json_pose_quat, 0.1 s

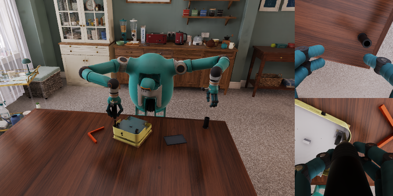R 426 -216 200, -1 -2 -100, 9 -100 2, 21, tips 0 -19 146, 12 22 146, -12 16 146. L 329 440 272, 0 0 -100, -98 -18 0, 60, tips 0 39 138, 12 -38 138, -12 -38 138. Base. Camera 1551 108 922, -89 -8 -46, -9 100 1
{"right": {"position": [0.426, -0.216, 0.200], "rotation": [0.012, 0.999, 0.043, -0.007], "gripper": 0.021, "thumb": [0.000, -0.019, 0.146], "index": [0.012, 0.022, 0.146], "middle": [-0.012, 0.016, 0.146]}, "left": {"position": [0.329, 0.440, 0.272], "rotation": [0.002, 0.767, -0.642, 0.000], "gripper": 0.060, "thumb": [0.000, 0.039, 0.138], "index": [0.012, -0.038, 0.138], "middle": [-0.012, -0.038, 0.138]}, "base": [0.000, 0.000, 0.000]}

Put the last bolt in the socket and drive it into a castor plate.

{"right": {"position": [0.426, -0.216, 0.201], "rotation": [0.011, 0.999, 0.043, -0.006], "gripper": 0.006, "thumb": [0.000, 0.011, 0.130], "index": [0.012, -0.008, 0.131], "middle": [-0.012, -0.002, 0.138]}, "left": {"position": [0.328, 0.441, 0.272], "thumb": [0.000, 0.038, 0.137], "index": [0.012, -0.038, 0.139]}}
